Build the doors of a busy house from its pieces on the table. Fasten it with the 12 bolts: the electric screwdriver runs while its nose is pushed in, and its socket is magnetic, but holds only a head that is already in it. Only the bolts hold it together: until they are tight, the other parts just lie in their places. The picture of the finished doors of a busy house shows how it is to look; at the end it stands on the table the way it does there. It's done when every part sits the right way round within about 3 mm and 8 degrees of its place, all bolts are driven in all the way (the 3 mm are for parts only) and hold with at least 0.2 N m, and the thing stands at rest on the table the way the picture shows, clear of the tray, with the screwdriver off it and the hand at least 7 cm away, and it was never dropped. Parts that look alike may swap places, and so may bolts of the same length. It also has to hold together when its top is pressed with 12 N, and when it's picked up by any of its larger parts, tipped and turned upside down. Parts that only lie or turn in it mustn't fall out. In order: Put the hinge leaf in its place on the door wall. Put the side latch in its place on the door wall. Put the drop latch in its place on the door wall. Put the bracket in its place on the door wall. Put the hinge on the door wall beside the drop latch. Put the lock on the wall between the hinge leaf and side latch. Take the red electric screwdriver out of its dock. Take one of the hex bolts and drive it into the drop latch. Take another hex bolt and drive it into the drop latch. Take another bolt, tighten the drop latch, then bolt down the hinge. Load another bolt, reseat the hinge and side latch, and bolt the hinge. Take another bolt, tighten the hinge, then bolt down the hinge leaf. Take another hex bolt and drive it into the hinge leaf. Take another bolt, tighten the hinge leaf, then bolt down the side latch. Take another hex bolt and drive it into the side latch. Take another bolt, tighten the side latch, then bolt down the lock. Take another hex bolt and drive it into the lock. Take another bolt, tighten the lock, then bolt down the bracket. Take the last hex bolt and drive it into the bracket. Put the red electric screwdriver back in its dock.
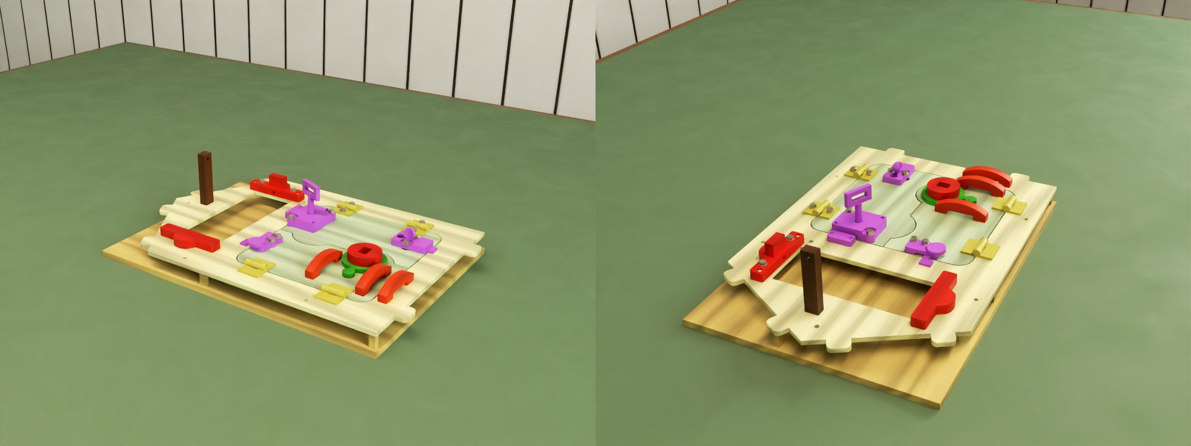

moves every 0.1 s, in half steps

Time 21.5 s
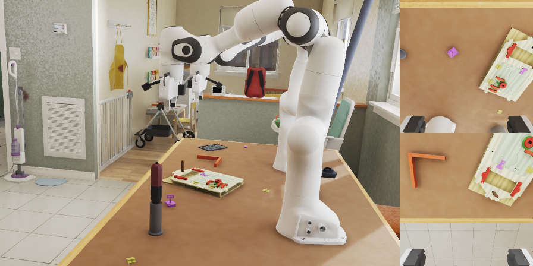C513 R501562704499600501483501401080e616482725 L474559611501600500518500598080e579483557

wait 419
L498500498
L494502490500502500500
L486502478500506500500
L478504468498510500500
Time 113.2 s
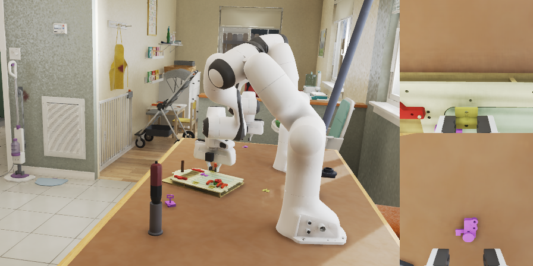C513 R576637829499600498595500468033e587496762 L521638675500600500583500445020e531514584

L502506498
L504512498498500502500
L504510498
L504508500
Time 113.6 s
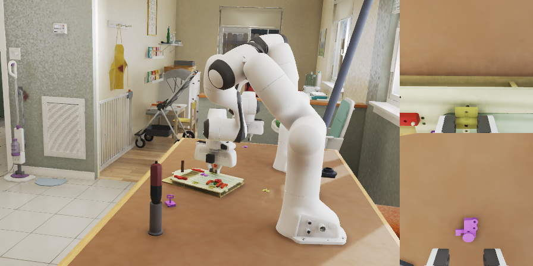C513 R576637829499600498595500468033e587496762 L522640675499600499583501445020e531515585

L500504500
L502504500
L500502500
L502502500
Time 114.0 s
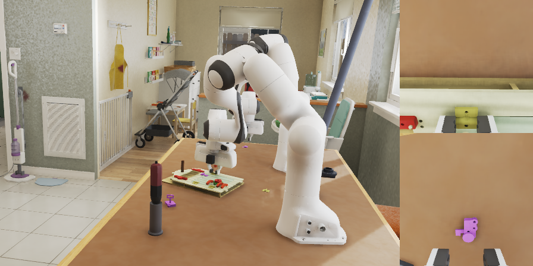C513 R576637829499600498595500468033e587496762 L522641675499600499583500445020e531515586

L500502500
L500502500
hold
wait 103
R504508502
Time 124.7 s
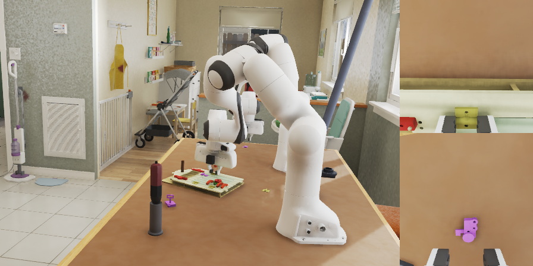C513 R576637829499600498595500468033e587496762 L522641675499600499583501445020e531515586

R510520506502500500494
R510528506
R508528502502502500500
R504524500
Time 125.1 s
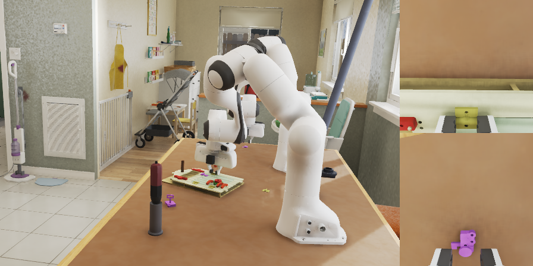C513 R577642830499600500595501467027e585499766 L522641675499600499583501445020e531515586

R502522500
R500518500
R502514498
R500508500
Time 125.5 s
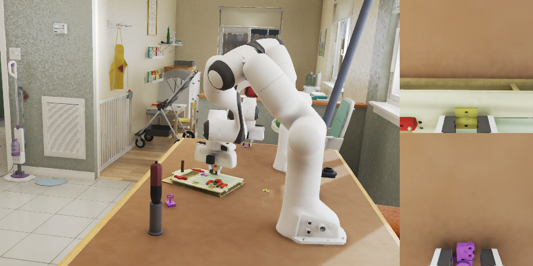C513 R578646830499600500594501467027e584501769 L522641675499600499583501445020e531515586

R500504500
R500504500
hold
R500502498
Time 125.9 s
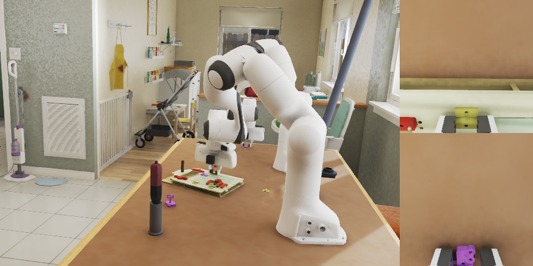C513 R578647830499600500594501467027e584502770 L522641675499600499583501445020e531515586

R500502498500500502473
hold
R500500500500500500500
hold
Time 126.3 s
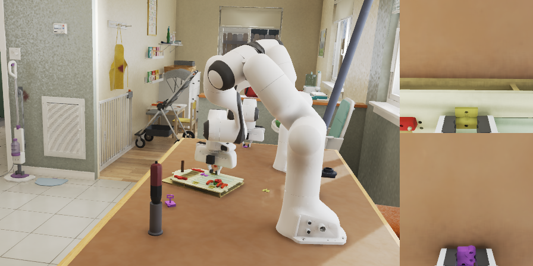C513 R577647830499600500594501467017e584502770 L522641675499600499583501445020e531515586

hold
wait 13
L500500500500500500514
L500500500500500500508
hold
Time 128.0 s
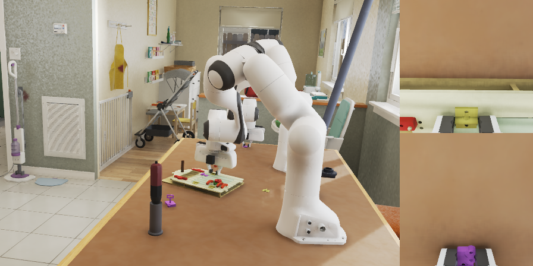C513 R578647830499600500594501467017e584502770 L522641675499600499583501445032e531515586

hold
hold
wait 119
R500494502 L500494500
R500478502 L500478500
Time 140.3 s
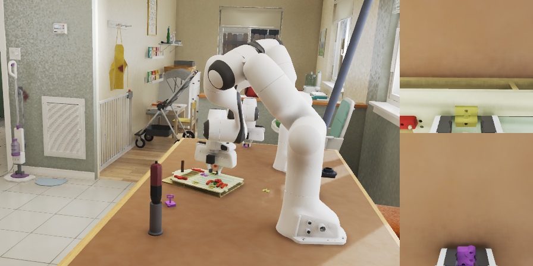C513 R578647830499600500594501467017e584502770 L522641674499600499583500445028e531515586

R498460502 L500458496e508478480
R492438494 L500440486
R482434478 L496432472498500500528
R456452452500502500500 L488428452
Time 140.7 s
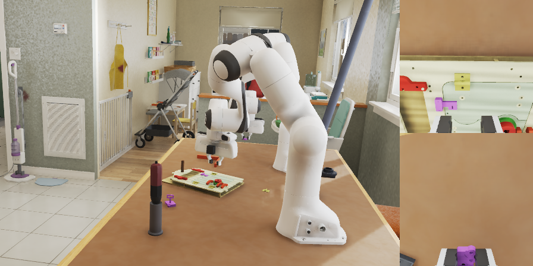C513 R575634827498600500594502467017e589494760 L522627670498600499583501445028e535507579

R436478430 L478432432498498500500
R426494424500502498500 L472434420498498500500
R426500426500504500500 L474436418496498500500
R426502426 L476438416
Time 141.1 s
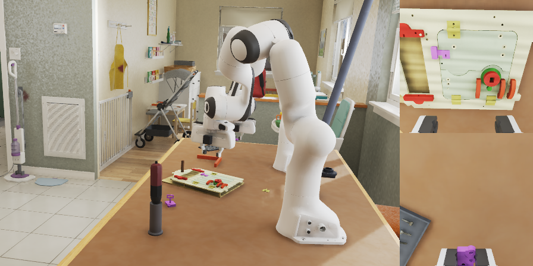C513 R559632811499600500593501464017e589491751 L516613654497600498584501446056e548494567

R432500432500502502500 L482444424
R450500448500502500500e488498474 L484458442496498500500
R466498460498502500500 L488470458
R470498466 L490476464496500498500e618486553
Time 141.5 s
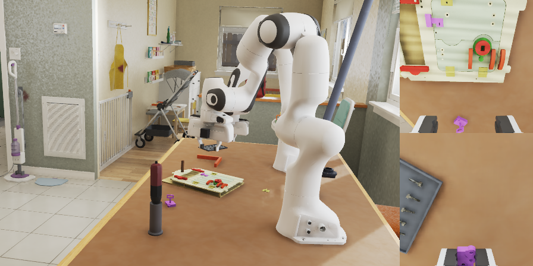C513 R550632801499600500593501463017e587490746 L513605643497600497584501446056e568486565

R470498466 L490476466
R464498456500502500500 L486468460498498502500
R452498434 L480454440
R442500416500502500500 L478442426498498502500
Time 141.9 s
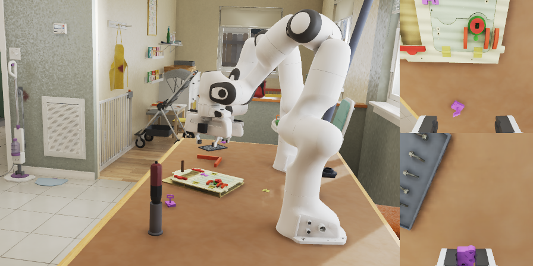C513 R539632788499600500592501461017e587489742 L510596631497600495584500447056e592486574

R440500410500502500500 L476438420e582512500
R444498410500504500500 L478440420496498500500
R446498410 L478442416
R450498408498502502500 L478446412496498500500
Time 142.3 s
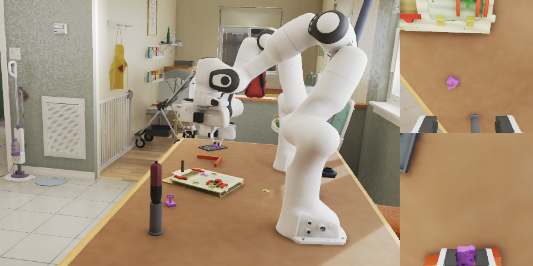C513 R527632768499600500591501458017e585489735 L505583613496600495585501447056e608488573

R458498406498502502500 L476454408494498500500e534510500
R464496404500504500500 L472468402494496500500
R471496400 L467482398
R477496400498502500500 L465492396496498500500e494498502
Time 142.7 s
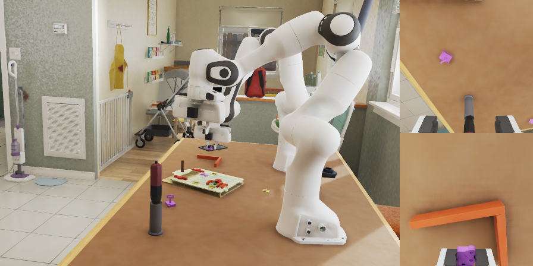C513 R520631747499600500590501456017e585489729 L499577593496600493585500448056e612489572

R483498400498502502500 L465498400496498502500
R487498398498504502500 L465502400494498502500
R491498398 L465504400
R489498398500502500500e502502462 L467502398496496500500e470492500
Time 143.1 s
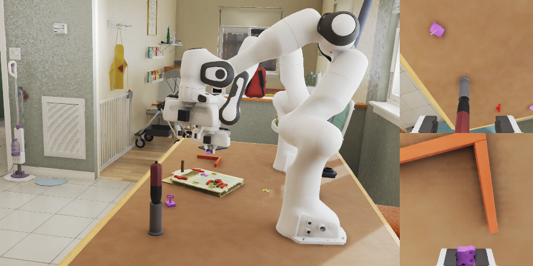C513 R518631725498600500588501453017e585489723 L492576571495599491586499449056e608488571

R485500398500502500500 L471502398496496502500
R481500398498504500500 L479502396
R479502398 L491504394496498502500
R477500396500502500500 L503502392e488498500
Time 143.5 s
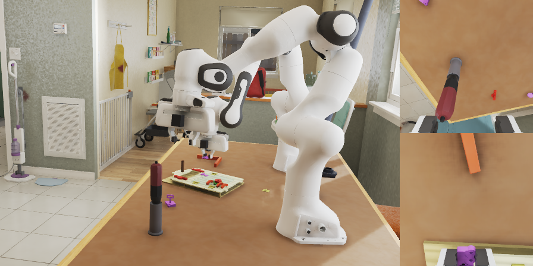C513 R514631703499600499587501451017e584491714 L489577549494599489586500450056e603486570

R477498396500502500500 L511502392496498500500
R477496394498504500500 L517500392494496500500
R477496394498504500500 L521502394
R479498396 L523502396496498502500
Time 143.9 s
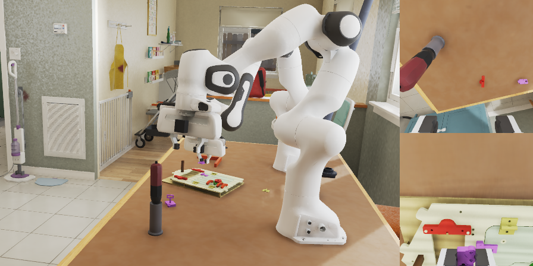C513 R509631680499600499585500448017e582494706 L493577526494599487587499451056e602486569

R480498402500502500500 L525508400496498502500e486496496
R480498410500504500500 L526516404
R482502424e494520462 L530534410496498500500
R486510438498502502500 L534550416496496500500
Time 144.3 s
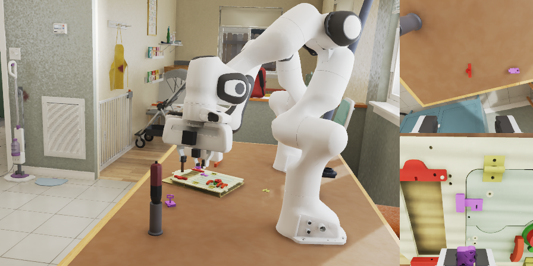C513 R505631662500600500584500446017e580498697 L499582506493599486588499452056e598485567

R490520456 L538562424
R492526472 L540568432496498502500
R496528488 L540574436
R498524496 L542576436496498502500
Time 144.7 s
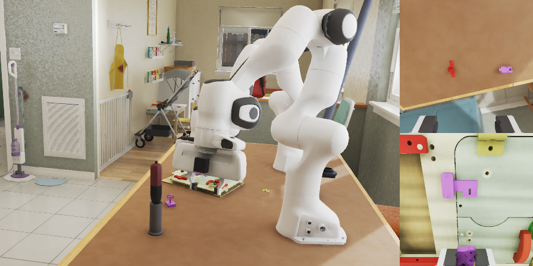C513 R504637656499600499584501446017e577503692 L507596491492598484588499453056e591483559

R498518500 L544578438
R498512500 L544578440496498502500
L544578442
R500500500 L542576444496498500500
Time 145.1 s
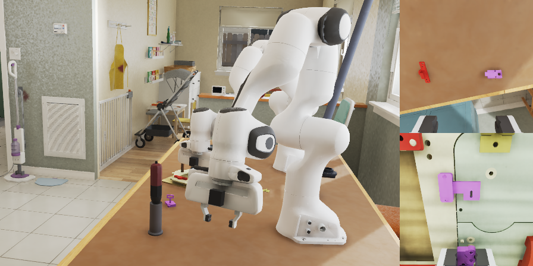C513 R503639656499600499584501446017e576505691 L516610479492598483589499454056e580483545

L538572448496498502500
L534566452496498502500
L532558456
L528550464498498502500
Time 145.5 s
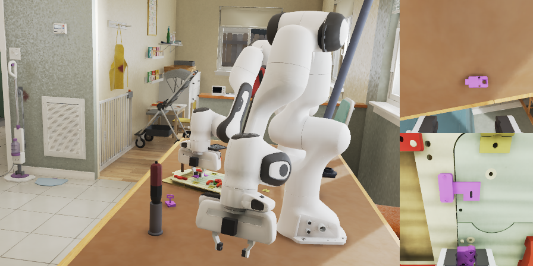C513 R503639656499600499584501446017e576505691 L524626468492598480589498455056e571487529

L522544470
L512538478
L504532486
L498526494
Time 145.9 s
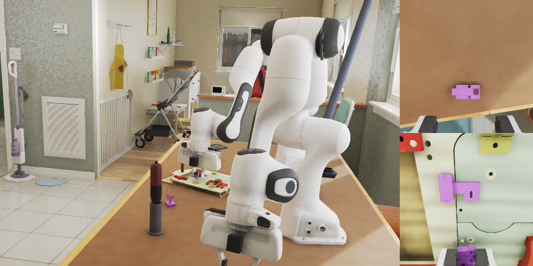C513 R503639656499600499584501446017e576505691 L526634464491598480589499455056e566492519

L498518496
L498512496
hold
hold
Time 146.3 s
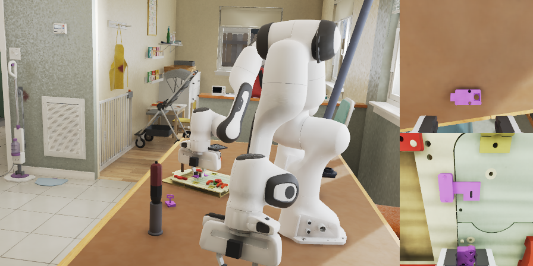C513 R503639656499600499584501446017e576505691 L526636463491597480589499455056e563494517

L500500500
hold
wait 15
R500506500
R500510498
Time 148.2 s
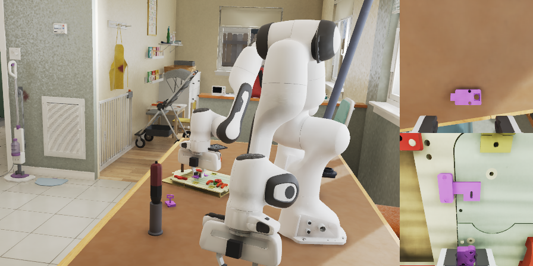C513 R503639656499600499584501446017e576505691 L526636463491597480589499455056e563494517

R500510500
R498508500
hold
R500504500
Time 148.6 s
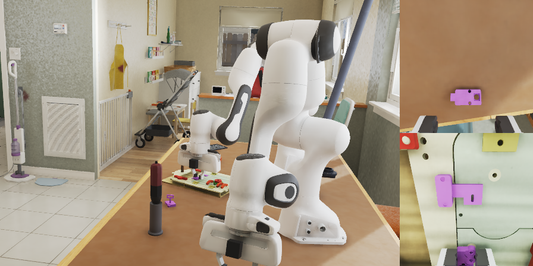C513 R503641656499600499584501446017e575506691 L526636463491597480589499455056e563494517

R502502500
R502504500
R502504498
R502504498
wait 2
R500504498
hold
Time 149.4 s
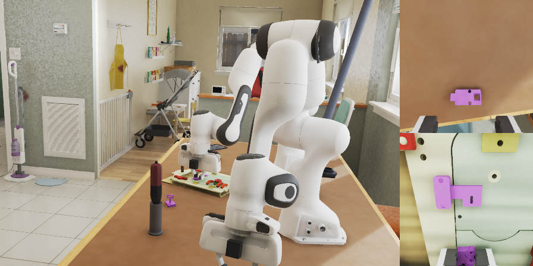C513 R503641656499600499584501446017e575506690 L526636463491597480589499455056e563494517

hold
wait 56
L498512498
L496524496502500502494
L496530496
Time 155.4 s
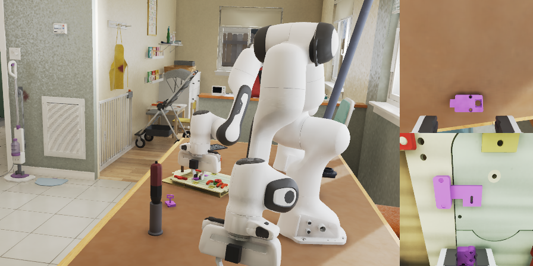C513 R503641656499600499584501446017e574506690 L526639462490598480590500456052e561496515

L496526496
R500506498 L498524496
L500518494
L500514498
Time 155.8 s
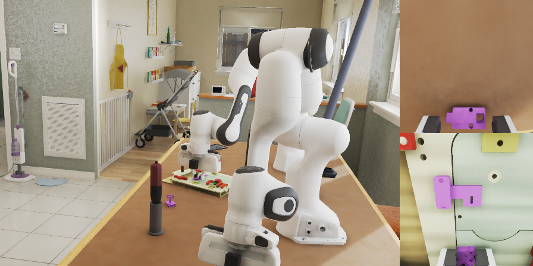C513 R503641656499600499584501446017e574506690 L525644462490598481589500455050e557500511

L498510498500500502500
hold
L500504498
L500504498
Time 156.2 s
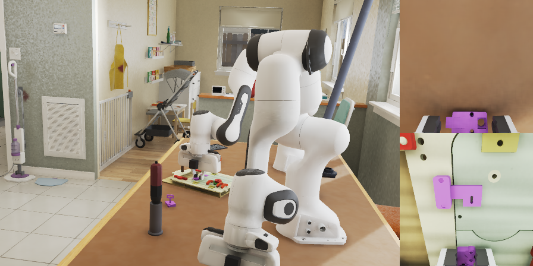C513 R503641656499600499584501446017e574506690 L525645461489598481590501455050e556501510

L500504500
L500504500
L500504500
hold
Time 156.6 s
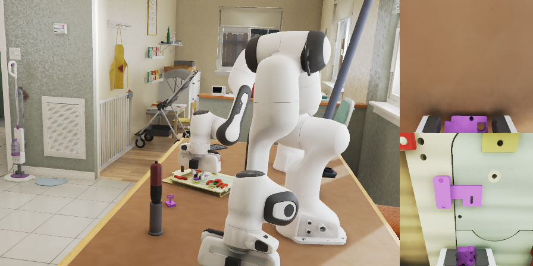C513 R503641656499600499584501446017e574506690 L525646461489598481590501455050e555502509

hold
L500500500500500500460
L500500500500500500460
L500500500500500500460
L500500500500500500490
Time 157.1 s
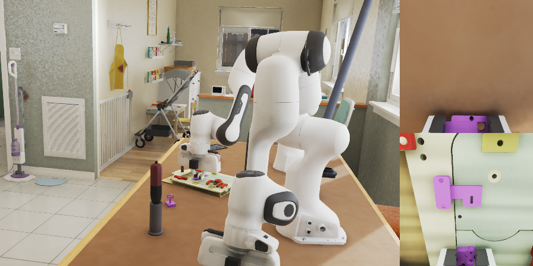C513 R503641656499600499584501446017e574506690 L525646461489598481590501455040e555502509

L500500500500500500490
L500500500500500500490
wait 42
R500506498500500500514
R500506498500500500508
hold
R500506500
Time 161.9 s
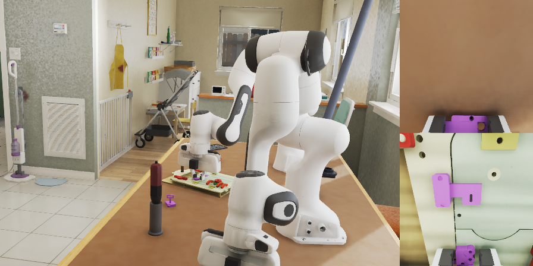C513 R503641656499600499584501446025e574506690 L525646461489598481590501455040e555502509

hold
hold
hold
hold
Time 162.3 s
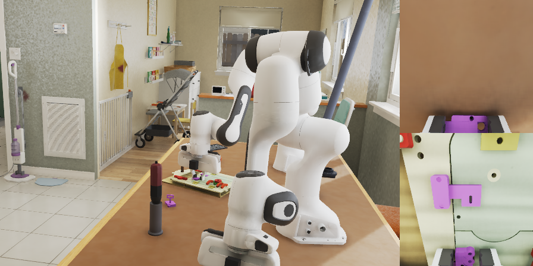C513 R503642656499600499584501446025e574507690 L525646461489598481590501455040e555502509

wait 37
R500496500 L500494500
R500480500 L500478502
R498458500 L498458504
R494432500 L492438508
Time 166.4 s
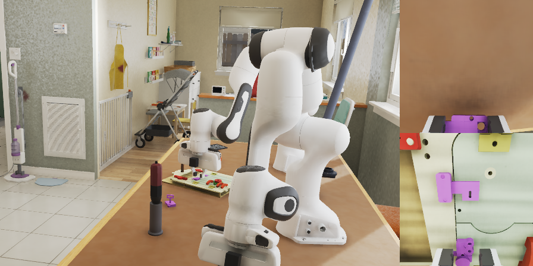C513 R503638656499600499584501446025e576504692 L525642462489597480590501455040e559499512

R494422502496506500504 L484430512504494500500
R492428500484520502500 L466432514510484500500
R494442498472532504500 L450440520516474500500
R494440498464540502500 L432444530520468500500
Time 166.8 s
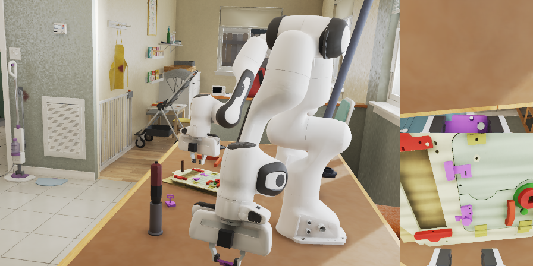C513 R502623656496599488576495435029e582496700 L518627465491599486594504466040e570490521

R492432498460542500500 L420446538522464500500
R488426498456544496500 L416446540522462498500
R490424496456544494500 L416446536522462496500
R488422498456542490500 L416446534520464496500
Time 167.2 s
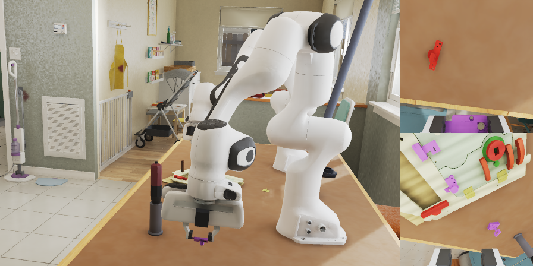C513 R500607656489591460551471419029e588490710 L501616472494600500600506496040e569487529

R488424498454540486500 L416448534520464494500
R486424500454538484500 L416448534520464494500
R486424496454534482500 L416448534520464494500
R486430496454530478500 L416446536520464492500
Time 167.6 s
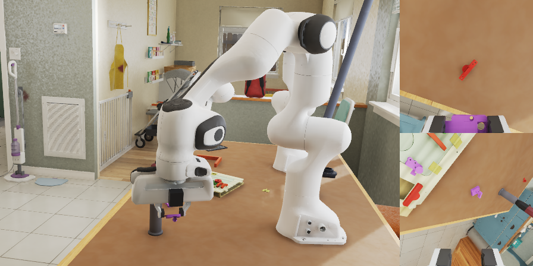C513 R497591655483574435522439424029e595486717 L483604480498599513597499524040e566488530

R488440496456528478500 L416446536520464490500
R492452494462522480500 L418446538520464488500
R494462492470516484500 L420448540520464488500
R492478484482508490500 L426452554520462486500
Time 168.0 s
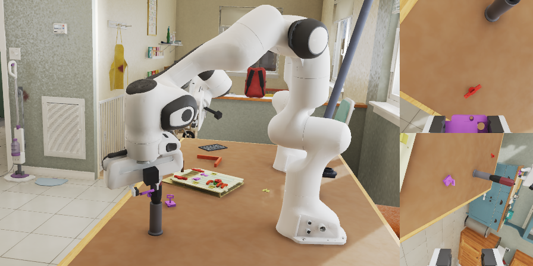C513 R495580654479556420499418443029e598485720 L465593489501596527586485549040e560491526

R490490474 L434456568520462484500
R490504474 L442460580518464482500
R494510478 L452466586518466480500
R496510484 L464474594518466480500
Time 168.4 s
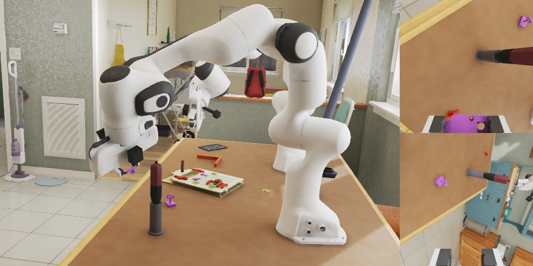C513 R493580649480554419497416445029e595486718 L453584506505591541565466568040e555493526

R498508486 L472476596518466480500
L474476598518468478500
L474474596518468478500
R500500500 L480474598518468476500
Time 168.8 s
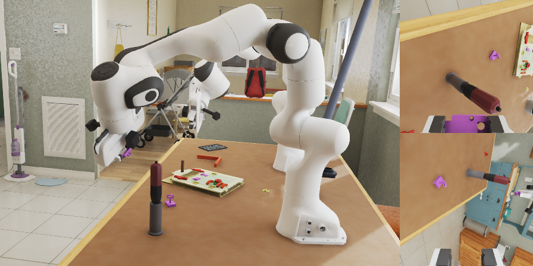C513 R493581647480554418498416445029e594487717 L447578527507584554539448576040e552494529

L489474600516470474500
L495474600516472474500
L501474600516472474500
L506476596516472472500
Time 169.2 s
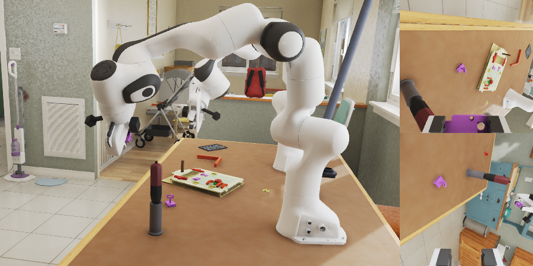C513 R493581647480554418498416445029e594487717 L445573547509576564513435575040e552493534

L508476596516474470500
L515482600516474468500
L521486604516474468500
L529492602514476468500
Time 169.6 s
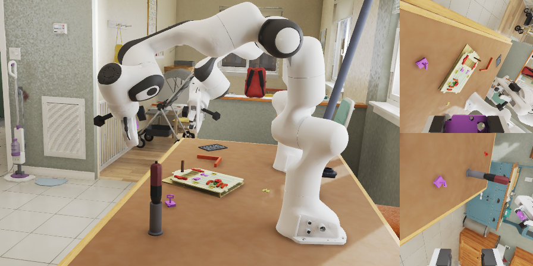C513 R493581647480554418498416445029e594487717 L448568571512564576477427565040e553491539

L536498594514476466500
L544510590516478464500
L552520582514480464500
L558526580514482464500
